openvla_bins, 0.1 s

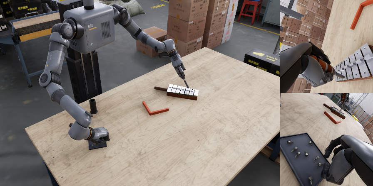R -208 264 1280, 6 74 67, 77 -46 44, 3, tips 17 32 108, 25 60 109, 6 44 75, -13 40 67. L 281 -127 1598, 50 77 39, -3 -44 90, 22, tips 16 -27 123, 25 -65 124, 6 -65 124, -14 -43 56. Base. Camera 991, -1 -81 -59

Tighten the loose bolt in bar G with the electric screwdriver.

128 128 128 128 128 128 8 128 128 128 128 128 128 128 128 128 128 128 128 130 126 125 129 125 132 17 128 128 128 128 128 128 128 128 128 128 128 128 128 128 128
